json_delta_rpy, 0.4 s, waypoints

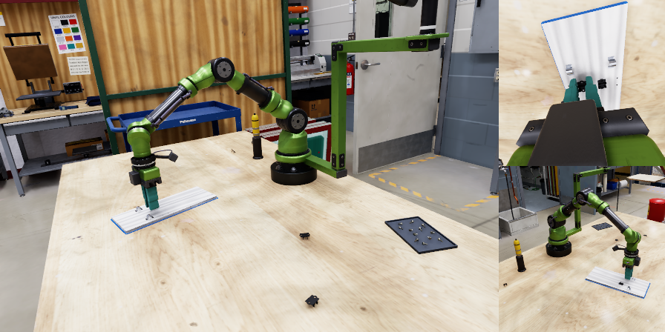R 519 19 42, 0 0 -100, 24 -97 0, 17. Camera 621 1013 473, -38 -86 -33, -90 43 -8

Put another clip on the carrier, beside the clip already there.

{"arm": {"position": {"x": -12.8, "y": -2.8, "z": -11.5}, "grip": 0.12}}
